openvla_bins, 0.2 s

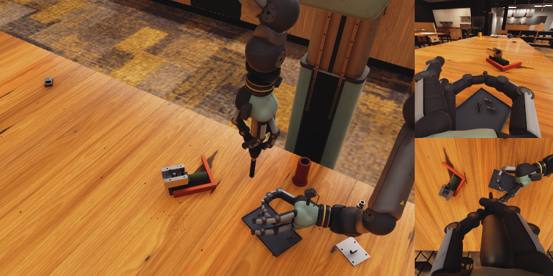R 100 -2 890, -4 70 72, 84 41 -35, 26, tips 0 -6 144, 23 1 146, 0 37 145, -23 0 146. L 148 178 1030, -96 -16 21, 27 -62 74, 0, tips 0 10 129, 23 -78 145, 0 -5 131, -23 -78 145. Base. Camera 1679, 0 -73 -69

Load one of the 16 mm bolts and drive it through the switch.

128 128 128 128 128 128 22 128 128 128 128 128 128 128 128 128 128 128 128 121 123 131 136 122 125 1 128 128 128 128 128 128 128 128 128 128 128 128 128 128 128
